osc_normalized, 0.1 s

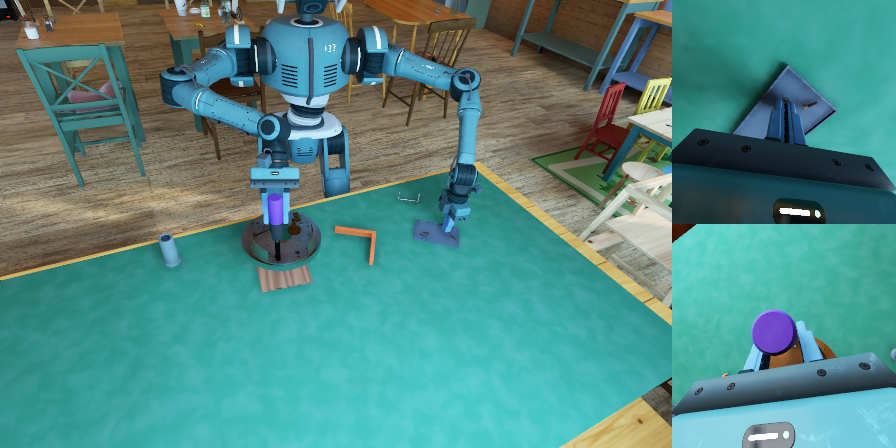R 645 -146 255, 58 -5 -82, -9 -100 0, 35. L 478 415 22, 0 -1 -100, 100 6 0, 3. Base. Camera 1368 -167 876, -73 17 -66, 18 98 6

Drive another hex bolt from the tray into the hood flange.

[0.000, 0.000, 0.000, 0.000, 0.000, 0.000, 0.99, 0.000, -0.032, 0.045, -0.041, -0.013, -0.069, 1.00, 0.000, 0.000, 0.000]
